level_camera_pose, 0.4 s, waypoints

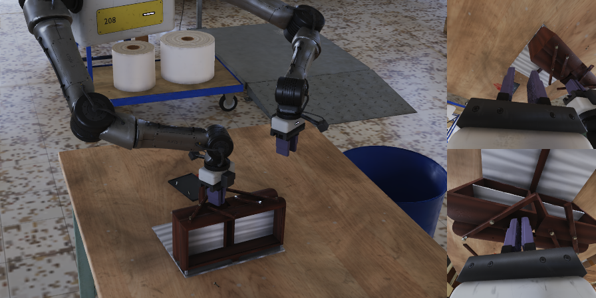R 3 998 1614, 0 100 0, 64 0 77, 6. L 196 896 1724, 0 100 0, -62 0 -78, 26. Base. Camera 1174, 1 46 89, 100 -2 0
R501749654500600500564500577006 L549724681500600500438500422026 B500500500

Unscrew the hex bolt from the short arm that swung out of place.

R501749654501600500471500596000
